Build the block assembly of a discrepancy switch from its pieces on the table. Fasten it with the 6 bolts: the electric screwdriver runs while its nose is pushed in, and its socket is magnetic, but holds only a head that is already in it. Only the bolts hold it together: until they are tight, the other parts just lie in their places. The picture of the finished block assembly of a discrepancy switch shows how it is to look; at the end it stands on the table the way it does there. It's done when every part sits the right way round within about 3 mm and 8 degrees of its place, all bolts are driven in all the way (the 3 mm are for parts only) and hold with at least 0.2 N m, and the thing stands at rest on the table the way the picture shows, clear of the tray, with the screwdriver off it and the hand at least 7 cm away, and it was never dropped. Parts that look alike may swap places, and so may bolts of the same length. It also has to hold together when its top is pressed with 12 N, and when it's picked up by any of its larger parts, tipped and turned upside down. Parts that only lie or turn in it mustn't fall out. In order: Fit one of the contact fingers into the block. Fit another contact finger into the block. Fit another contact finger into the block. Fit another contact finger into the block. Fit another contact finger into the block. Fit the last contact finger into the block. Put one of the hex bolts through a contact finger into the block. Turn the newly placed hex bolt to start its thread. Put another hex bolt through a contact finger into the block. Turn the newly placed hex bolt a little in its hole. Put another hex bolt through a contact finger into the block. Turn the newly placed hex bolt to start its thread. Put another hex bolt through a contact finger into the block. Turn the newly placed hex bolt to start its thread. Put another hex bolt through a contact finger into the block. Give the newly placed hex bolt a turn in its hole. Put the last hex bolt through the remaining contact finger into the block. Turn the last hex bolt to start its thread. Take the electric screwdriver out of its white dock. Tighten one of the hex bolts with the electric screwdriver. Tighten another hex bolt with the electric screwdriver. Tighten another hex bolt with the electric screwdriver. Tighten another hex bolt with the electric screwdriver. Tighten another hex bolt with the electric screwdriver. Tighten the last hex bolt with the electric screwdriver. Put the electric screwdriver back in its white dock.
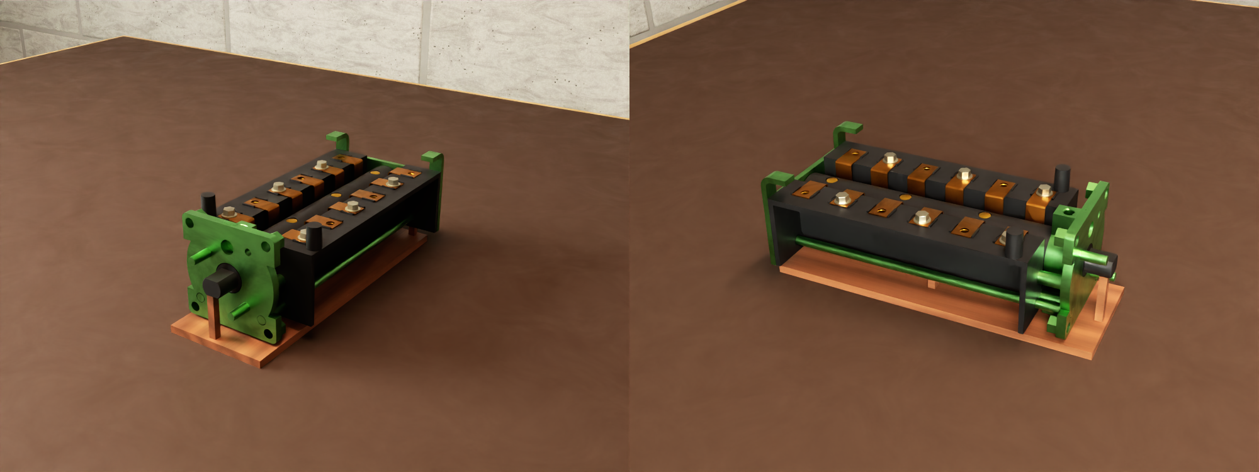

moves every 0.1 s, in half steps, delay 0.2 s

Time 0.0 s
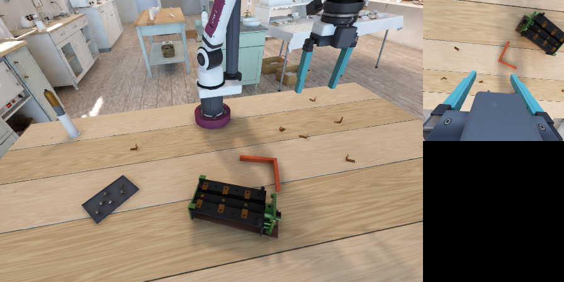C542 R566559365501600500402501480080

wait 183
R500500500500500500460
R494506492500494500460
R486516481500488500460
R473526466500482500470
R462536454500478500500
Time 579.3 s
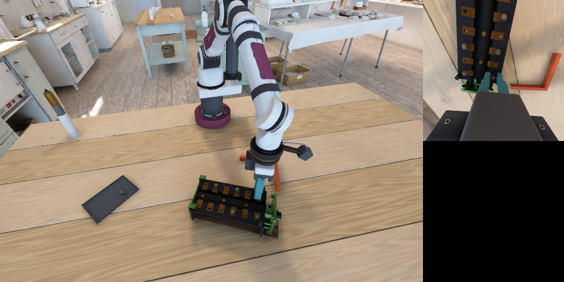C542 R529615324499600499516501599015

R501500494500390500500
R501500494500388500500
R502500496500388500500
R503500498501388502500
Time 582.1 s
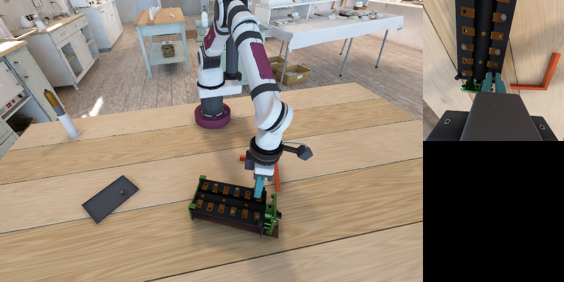C542 R529615324500600500517500598015

R500500497500448500500
R499500496500408500500
R501500494500390500500
R504498495500388500500
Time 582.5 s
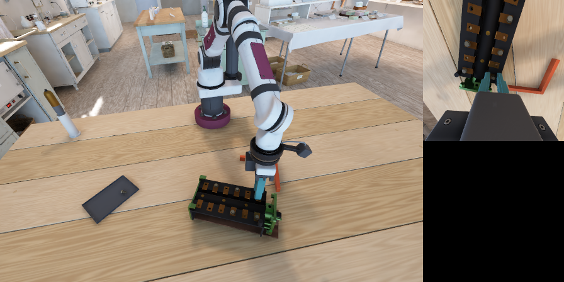C542 R530615324500600500490500600015

R505500496500388500500
R503500498500388500500
R505500496500388500500
R506500498500400500494
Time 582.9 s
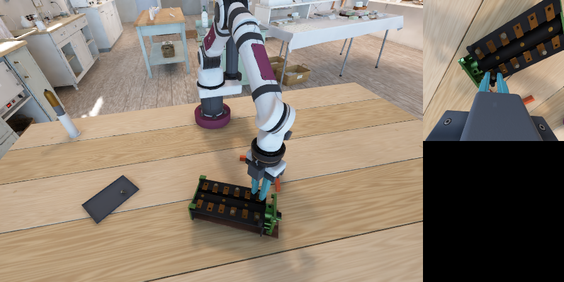C542 R531615324500600499418501558015

R503500500500442500500
R500500500500482500500
R500500500500498500497
hold
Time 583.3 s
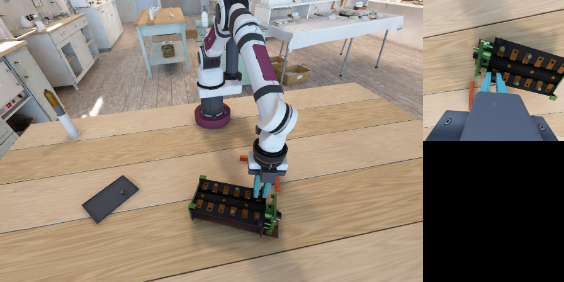C542 R531615325501600499400501503009

hold
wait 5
R500500500500502500500
R498502501500538500500
R497502502500584500500
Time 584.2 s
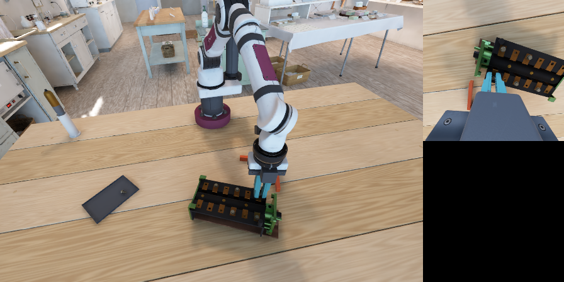C542 R531615325501600499400501503008

R495502504500606500500
R495502504500610500500
R495502504500612500500
R498502504500612500500
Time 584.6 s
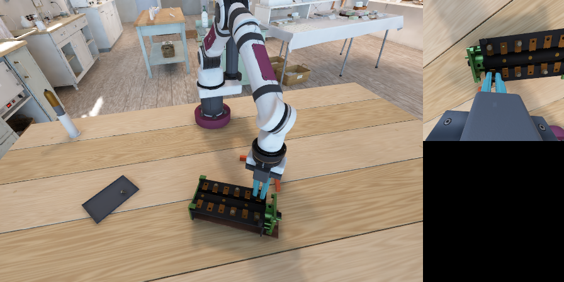C542 R531615324500600499421501561008

R499502506500612500500
R501502504500610500500
R500500503500574500500
R501498502500528500500
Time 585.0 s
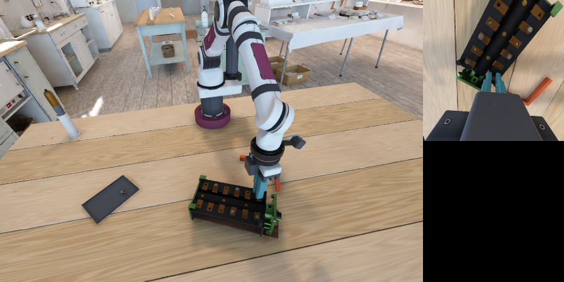C542 R530615324499600499494501600008

hold
R500496500
hold
hold
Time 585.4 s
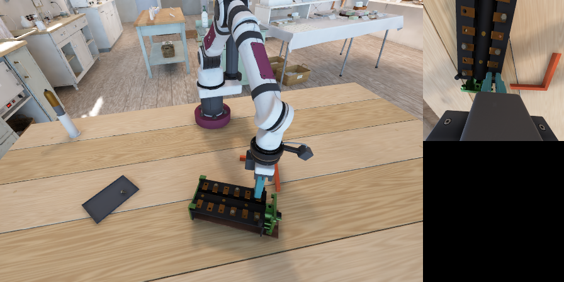C542 R529615325499600499517501599008

hold
hold
hold
R500498500
R500500500500500500508
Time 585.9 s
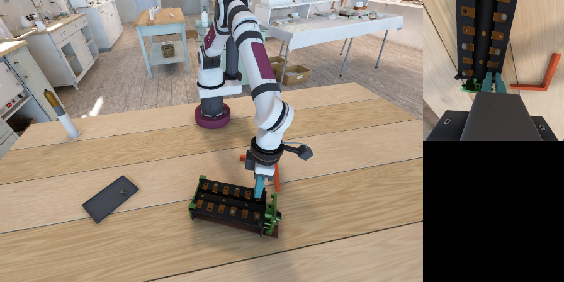C542 R529615325499600499517501599008

hold
hold
R500502500
hold
